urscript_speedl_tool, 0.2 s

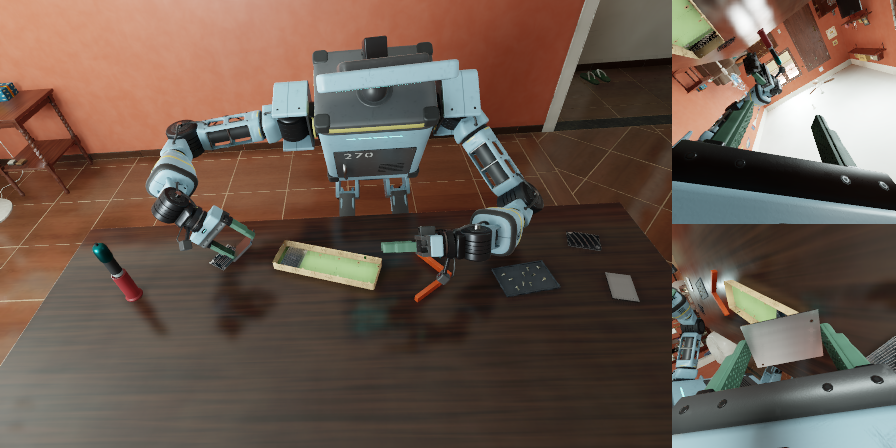R -324 757 724, 70 71 -4, -71 70 -8, 85. L 69 687 621, -100 0 1, -1 -71 -71, 72. Base. Camera 887, -6 69 72, 100 8 0

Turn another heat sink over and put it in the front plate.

speedl(in_tool([0.071, -0.184, 0.124, 0.53, 0.05, -0.45]), a=5) # right
rq_move(88) # right
speedl(in_tool([0.002, 0.001, 0.009, 0.00, 0.00, 0.00]), a=5) # left
rq_move(87) # left
set_base([0.000, 0.000, 0.00])
